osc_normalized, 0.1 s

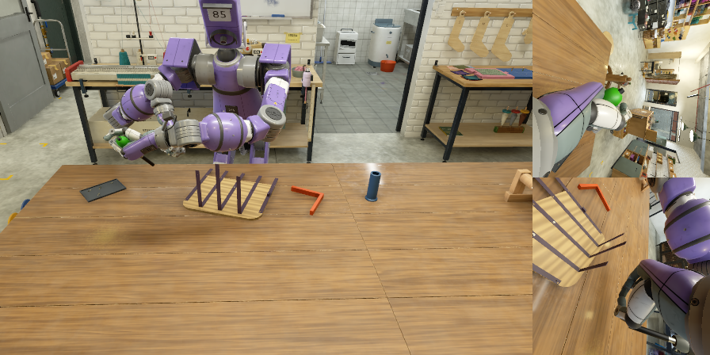R 462 -103 981, 40 -25 -88, 24 96 -17, 0, tips 18 39 106, 19 51 108, 7 45 63, -10 42 56. L 625 -194 1126, -22 -94 27, -70 34 63, 0, tips 35 -64 103, 20 -38 67, 5 -37 66, -10 -35 60. Base. Camera 1486 408 1547, -85 -15 -50, -18 98 2

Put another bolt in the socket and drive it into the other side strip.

[0.020, 0.037, -0.033, -0.009, -0.048, 0.011, 1.00, 0.000, 0.000, 0.000, 0.000, 0.000, 0.000, 0.000, 0.000, 0.000, 0.000, 0.000, 0.000, -0.005, -0.003, -0.009, 0.000, 0.000, 0.000, 1.00, 0.000, 0.000, 0.000, 0.000, 0.000, 0.000, 0.000, 0.000, 0.000, 0.000, 0.000, 0.000, 0.000, 0.000, 0.000]
